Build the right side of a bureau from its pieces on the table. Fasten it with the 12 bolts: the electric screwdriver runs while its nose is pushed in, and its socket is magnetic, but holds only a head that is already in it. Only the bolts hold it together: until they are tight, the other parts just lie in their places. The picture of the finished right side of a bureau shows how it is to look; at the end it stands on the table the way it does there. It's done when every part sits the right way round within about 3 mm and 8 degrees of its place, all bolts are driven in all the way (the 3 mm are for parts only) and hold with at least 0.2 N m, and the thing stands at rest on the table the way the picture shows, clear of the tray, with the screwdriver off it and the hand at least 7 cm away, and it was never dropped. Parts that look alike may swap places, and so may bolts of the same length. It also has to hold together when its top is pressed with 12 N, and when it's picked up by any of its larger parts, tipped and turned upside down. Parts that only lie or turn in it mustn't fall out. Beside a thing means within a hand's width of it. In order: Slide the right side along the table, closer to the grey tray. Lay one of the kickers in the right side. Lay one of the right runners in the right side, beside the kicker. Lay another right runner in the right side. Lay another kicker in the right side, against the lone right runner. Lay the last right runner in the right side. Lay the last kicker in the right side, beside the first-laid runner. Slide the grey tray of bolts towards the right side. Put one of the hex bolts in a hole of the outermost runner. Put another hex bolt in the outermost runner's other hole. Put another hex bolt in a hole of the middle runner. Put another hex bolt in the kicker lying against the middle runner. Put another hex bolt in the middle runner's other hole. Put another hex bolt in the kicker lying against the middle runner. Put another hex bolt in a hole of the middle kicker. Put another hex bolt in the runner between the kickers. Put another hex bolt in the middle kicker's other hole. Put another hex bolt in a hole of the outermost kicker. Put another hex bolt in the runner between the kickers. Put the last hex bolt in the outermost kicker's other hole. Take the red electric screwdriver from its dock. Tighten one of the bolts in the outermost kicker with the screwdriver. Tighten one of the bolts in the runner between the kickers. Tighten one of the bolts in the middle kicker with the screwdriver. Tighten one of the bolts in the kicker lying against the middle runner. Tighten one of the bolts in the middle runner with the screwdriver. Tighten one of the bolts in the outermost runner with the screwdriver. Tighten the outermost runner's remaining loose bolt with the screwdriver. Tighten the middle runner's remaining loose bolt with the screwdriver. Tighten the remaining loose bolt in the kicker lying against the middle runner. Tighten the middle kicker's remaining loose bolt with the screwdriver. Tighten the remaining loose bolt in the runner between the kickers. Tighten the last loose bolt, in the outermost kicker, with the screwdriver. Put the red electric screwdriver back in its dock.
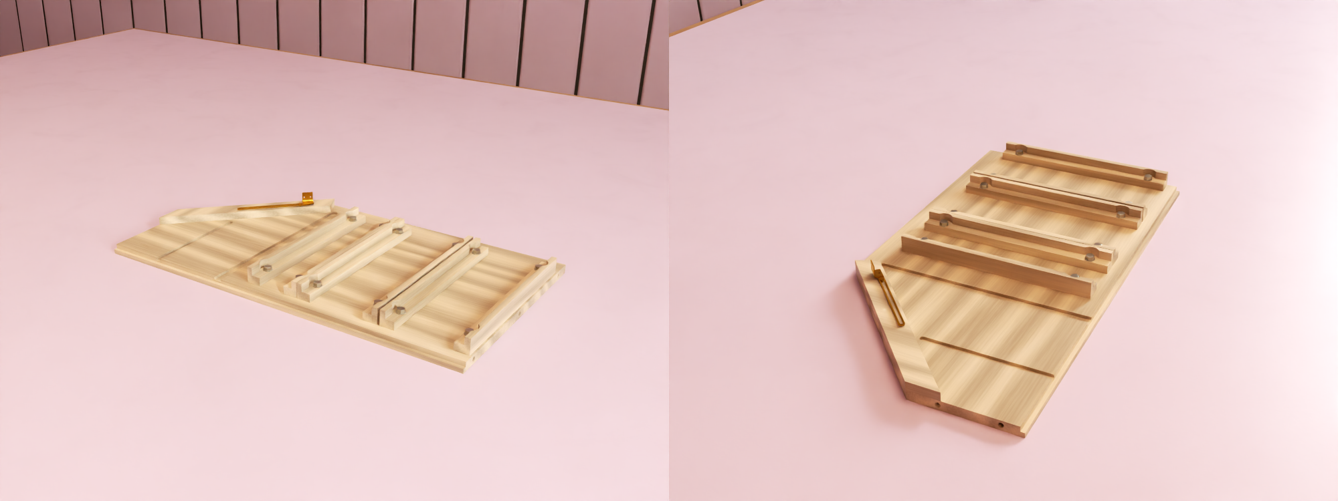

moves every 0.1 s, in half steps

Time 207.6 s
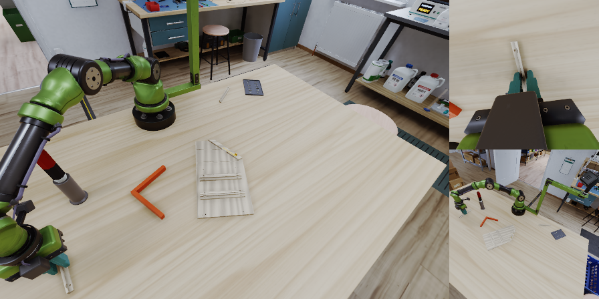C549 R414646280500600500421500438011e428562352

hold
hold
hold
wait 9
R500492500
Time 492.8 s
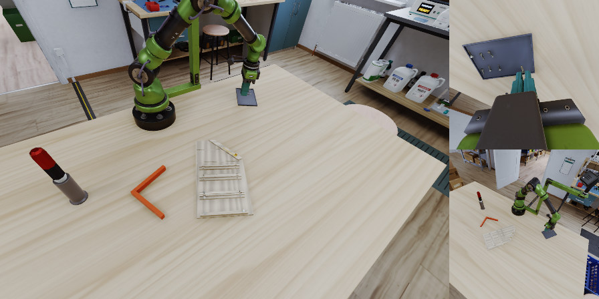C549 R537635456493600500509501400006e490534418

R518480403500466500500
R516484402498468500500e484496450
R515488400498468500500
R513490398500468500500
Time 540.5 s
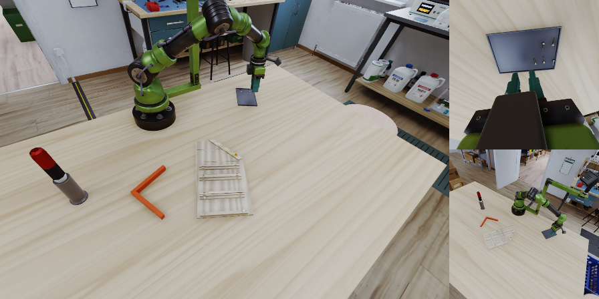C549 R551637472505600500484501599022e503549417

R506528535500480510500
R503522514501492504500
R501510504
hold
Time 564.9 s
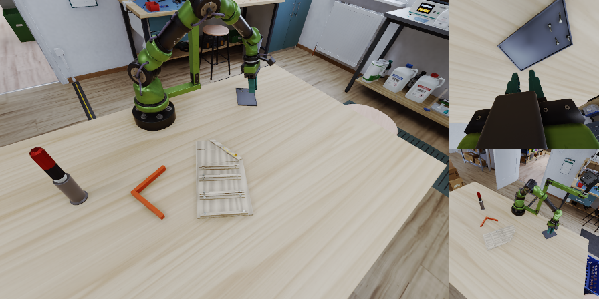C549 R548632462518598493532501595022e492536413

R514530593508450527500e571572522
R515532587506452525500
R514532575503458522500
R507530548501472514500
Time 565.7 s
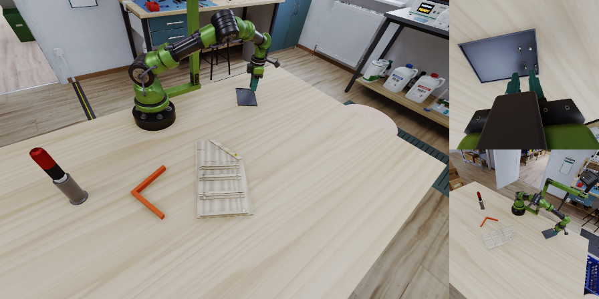C549 R550641481500600501497499600022e507555423

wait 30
R500500500500500500491
R500506502499500494500
R499514506499500488490
R499518506501500487500
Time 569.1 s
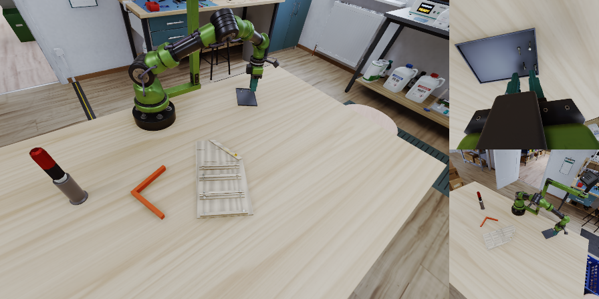C549 R550643481504600500497500600022e507554423

R501516504
R502514501
R500512500
R500508500500500498500
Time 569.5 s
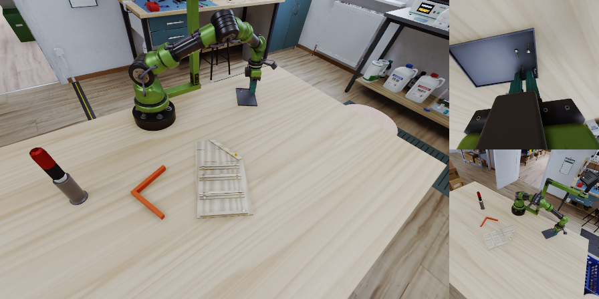C549 R551646482507600501497499600012e507555423

R500506500
R500504500
hold
R500504500500500502488
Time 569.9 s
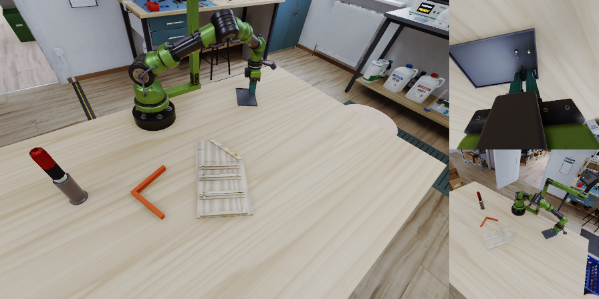C549 R551646482508600501497500600013e507555423

hold
hold
hold
hold
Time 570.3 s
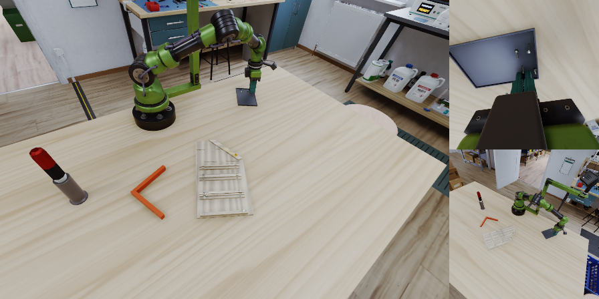C549 R551646482508600501497500600007e507555423

hold
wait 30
R500498500
R500484500
R501466494500502498500
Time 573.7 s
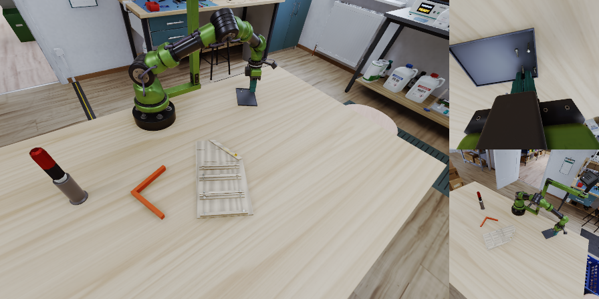C549 R551644482508600501497499600006e507555423

R503456477498510492500
R505454452499520488500
R509458426498532482500
R511464407496540476500e453446458
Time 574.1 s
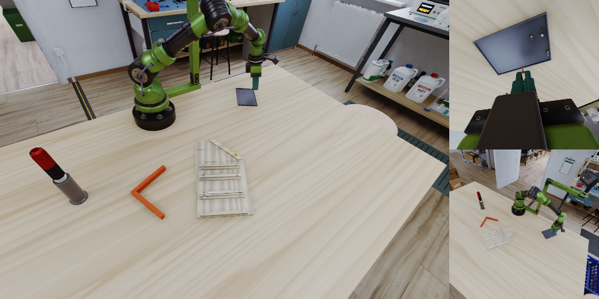C549 R552635469519598497515500599006e500545418

R510470397494542475500
R508476395492542475500
R506480394490544476500
R503482392489544478500
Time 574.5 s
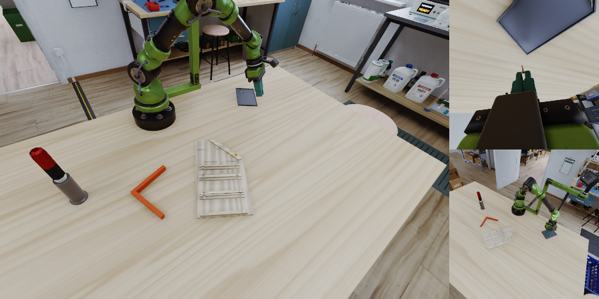C549 R554630446534593483546500589006e489534412

R501484391487542479500
R496486390483542479500
R492488391481542482500
R491490391482542484500
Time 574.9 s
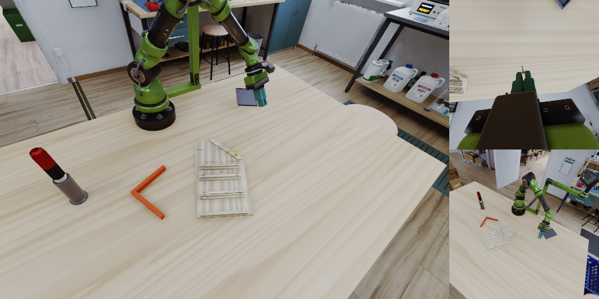C549 R553627423538584461571501570006e482529412

R488492390482542484500
R484494389480542484500e502502493
R482496389476542485500
R478498392474544488500
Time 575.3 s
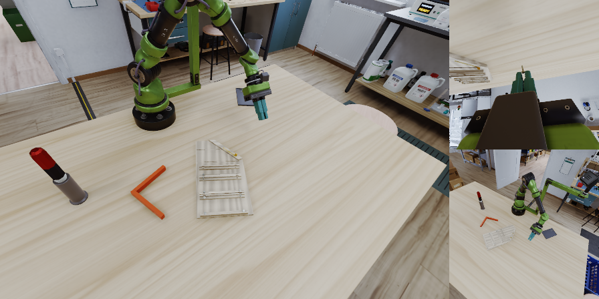C549 R549626398530572437590501544006e482529411

R475498395475544490500
R471498394475544491500
R469502396474544494500
R467506397472544496500
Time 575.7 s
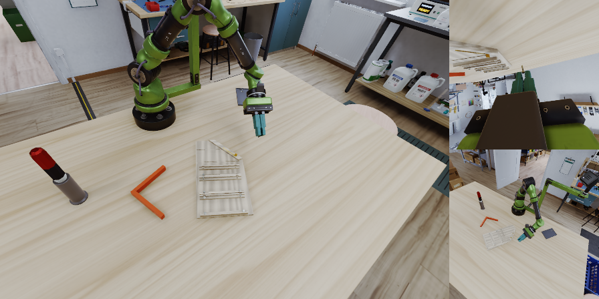C549 R543626376510557418599500512006e487533410

R466508399471546501500
R464510400471546501500
R462516402470546503500
R463520406471546507500e554572475
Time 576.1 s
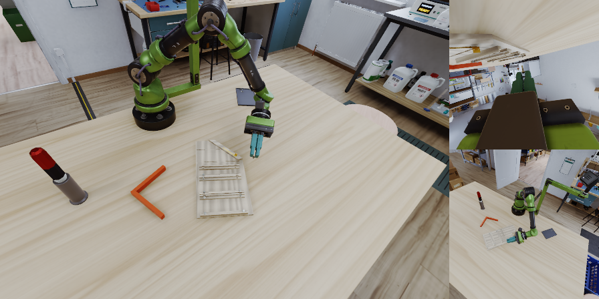C549 R535629354478537410597501477006e498544408

R465522414473546508500
R471524429477540508500
R483524457487524505500
R493520479494510501500
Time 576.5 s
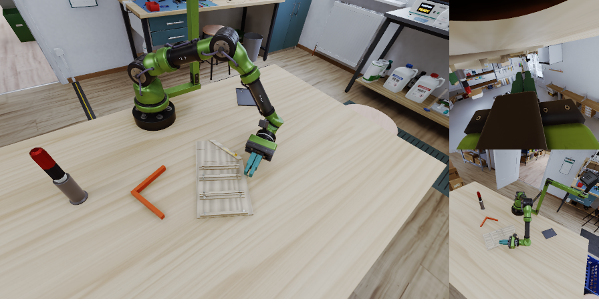C549 R530634341455524414589501454006e507560403

R496510493
hold
R500500502500500500500
hold
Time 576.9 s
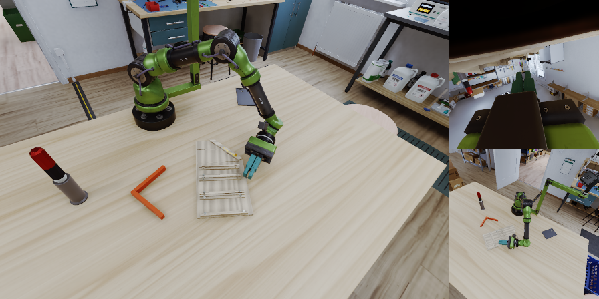C549 R530634341454523414588500453006e508562403

R500500500
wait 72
R498500500
R487502507
R476502512
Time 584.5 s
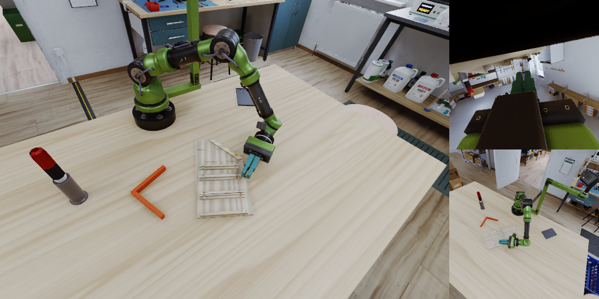C549 R528635341454523414588500453006e508561403

R471502515
R473504515
R480510511
R489514507
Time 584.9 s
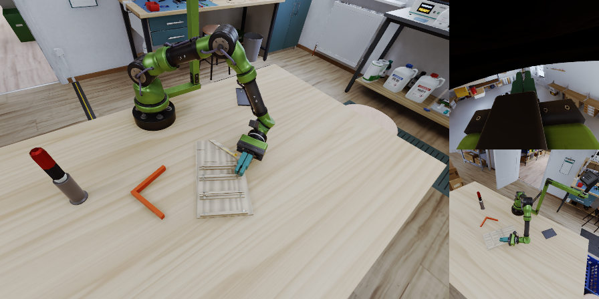C549 R523636344454523414588500453006e507558403

R497512503
R500508500
R500506500
R500506500
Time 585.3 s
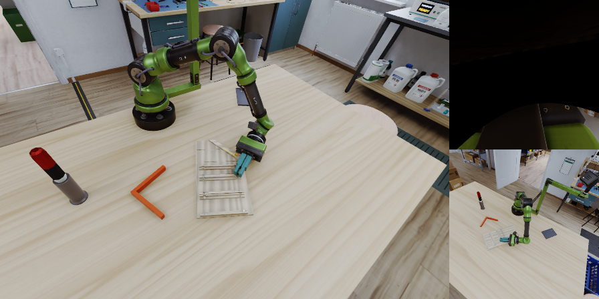C549 R523638344454523414588500453006e507560403

hold
R502504500
hold
hold
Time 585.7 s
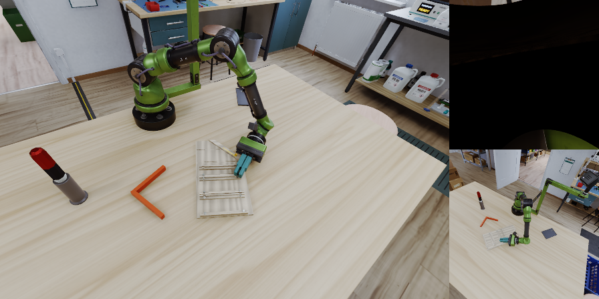C549 R523639344454523414588500453006e508561403

hold
hold
hold
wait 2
R500502498
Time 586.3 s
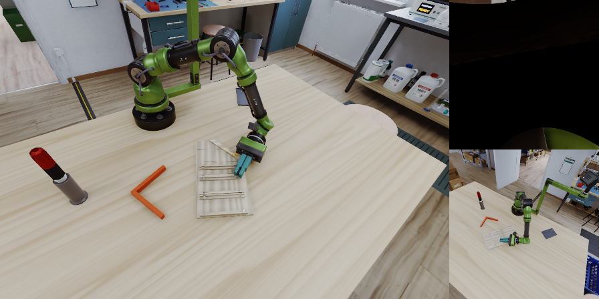C549 R523639344454523414588500453006e508561403

hold
hold
hold
hold
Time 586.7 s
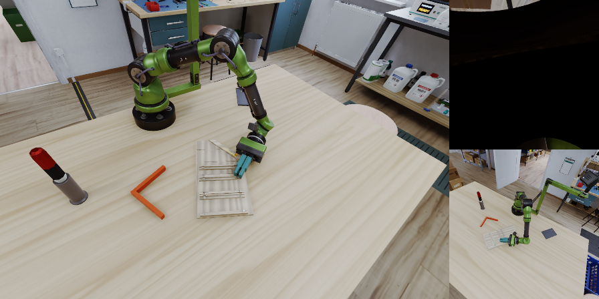C549 R523639344454523414588500453006e508561403

hold
hold
hold
hold
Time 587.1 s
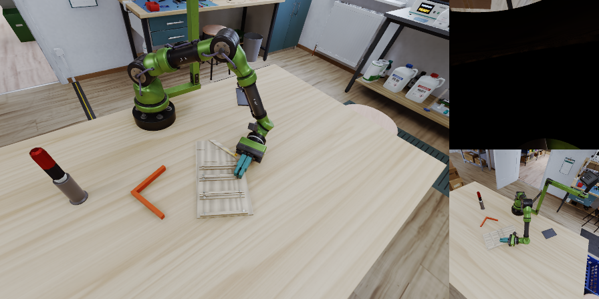C549 R523639344454523414588500453006e508561403

hold
R498500500500500500514
R498500500500500500505
R500500500
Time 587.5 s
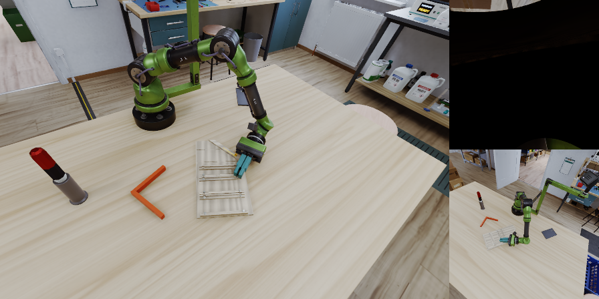C549 R523639344454523414588500453006e508561403

hold
hold
hold
R500496500500500500506
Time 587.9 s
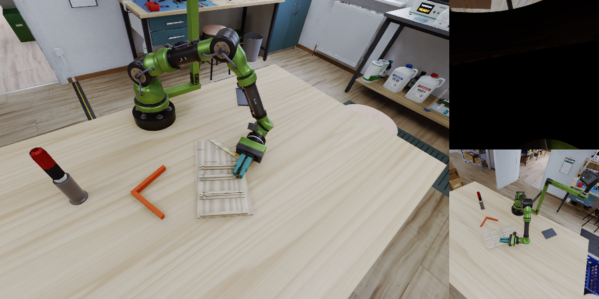C549 R523639344454523414588500453011e508561403

R499490502
R497484503500500500511
R496484501
R498490500
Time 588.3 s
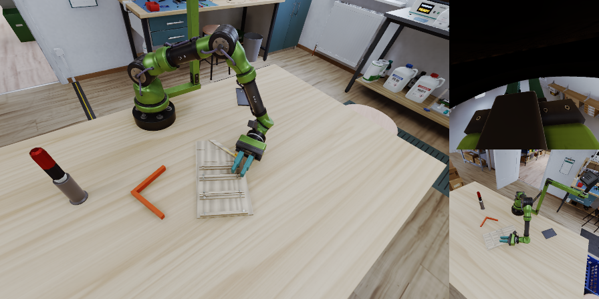C549 R522636344454523414588500453022e506558403

hold
R500498500
hold
hold
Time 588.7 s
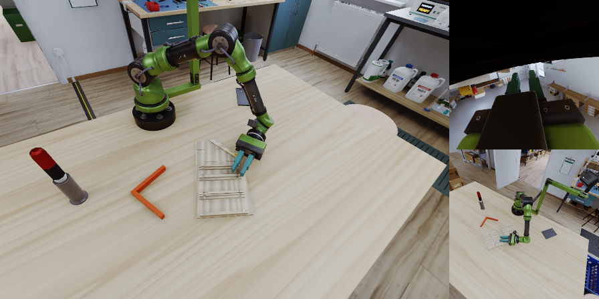C549 R522636344454523414588500453022e506558404

hold
hold
hold
hold
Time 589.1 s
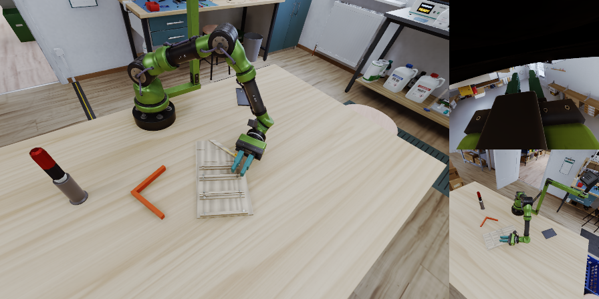C549 R522636344454523414588500453022e506558404

hold
hold
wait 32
R501496506504500499500
R506488517511500495500
